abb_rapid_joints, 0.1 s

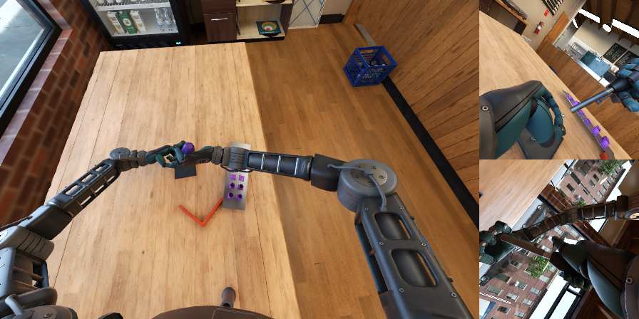R joints 75 7 -110 79 -128 -41 117, 472 261 223, 55 82 16, -83 52 17, 0, tips 65 96 79, 21 31 74, 5 27 65, -11 32 67. L joints 16 60 -40 79 150 -60 -28, 460 285 65, -33 -89 -30, -94 34 3, 0, tips 18 -39 106, 19 -51 108, 6 -45 62, -10 -43 56. Torso joints 320. Base. Head 7 66. Camera 219 7 701, 41 5 -91, 12 -99 0
T_ROB_R: MoveAbsJ [74.6,7.2,-109.9,78.6,-127.8,-41.0,116.6], vmax, fine, tool0;
T_ROB_R: g_MoveTo 0.0;
T_ROB_R: Set_thumb [65.0,95.6,79.0];
T_ROB_R: Set_index [20.8,30.9,74.3];
T_ROB_R: Set_middle [4.9,27.3,65.2];
T_ROB_R: Set_ring [-11.2,31.9,67.3];
T_ROB_L: MoveAbsJ [16.0,60.1,-39.5,78.6,149.7,-59.8,-28.5], vmax, fine, tool0;
T_ROB_L: g_MoveTo 0.0;
T_ROB_L: Set_thumb [17.9,-39.3,105.9];
T_ROB_L: Set_index [19.4,-51.5,107.6];
T_ROB_L: Set_middle [6.5,-44.9,62.5];
T_ROB_L: Set_ring [-9.9,-42.9,56.0];
Set_torso [319.9];
Set_base [0.0,0.0,0.0];
Set_head [7.0,65.6];

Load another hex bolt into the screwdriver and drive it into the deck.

T_ROB_R: MoveAbsJ [74.3,6.6,-110.0,77.8,-127.8,-41.2,116.8], vmax, fine, tool0;
T_ROB_R: Set_thumb [64.4,95.7,79.4];
T_ROB_R: Set_index [21.8,32.1,69.9];
T_ROB_R: Set_middle [4.9,30.1,60.4];
T_ROB_R: Set_ring [-11.2,33.9,62.4];
T_ROB_L: MoveAbsJ [14.7,60.3,-38.8,79.2,151.1,-58.6,-28.1], vmax, fine, tool0;
T_ROB_L: Set_thumb [18.5,-44.0,103.5];
T_ROB_L: Set_index [20.2,-47.6,105.3];
T_ROB_L: Set_middle [6.5,-45.0,62.9];
T_ROB_L: Set_ring [-9.9,-42.8,55.8];
Set_base [0.0,-0.1,0.0];
